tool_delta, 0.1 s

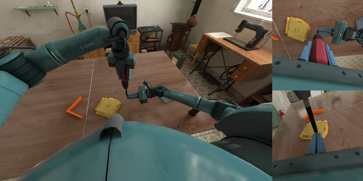R -49 493 348, -96 28 -2, -2 0 100, 2. L -60 314 345, 0 100 1, 99 1 -14, 33. Base. Camera 583, 0 77 63, 100 0 0

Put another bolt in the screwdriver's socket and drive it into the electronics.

R502500499500501500498 L500500504500499500467 B500500500
